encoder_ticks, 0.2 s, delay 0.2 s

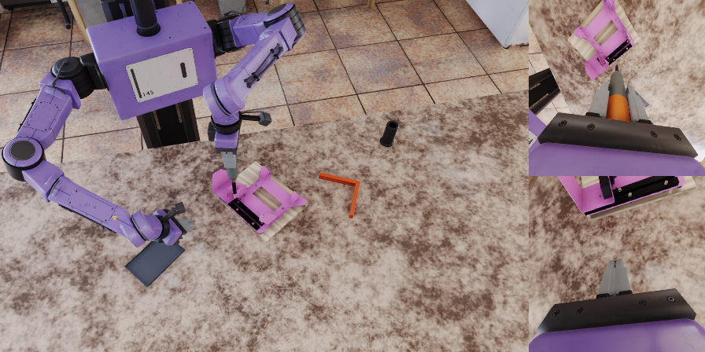R joints 90 41 72 85 114 72 -99, 510 -88 798, -23 60 -77, 95 29 -5, 2. L joints 127 19 72 77 87 115 76, 521 61 1064, 0 0 -100, 88 -48 0, 30. Torso joints 656. Base. Camera 1161 -136 1932, -52 24 -82, 41 91 0
3071,2509,2865,3015,3342,2869,918,2,3491,2262,2863,2919,3034,3358,2918,30,656,0,0,2048

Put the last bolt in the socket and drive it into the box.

2921,2446,2974,2933,3491,2867,742,0,3454,2210,2880,2912,3041,3310,2605,0,656,0,0,2048
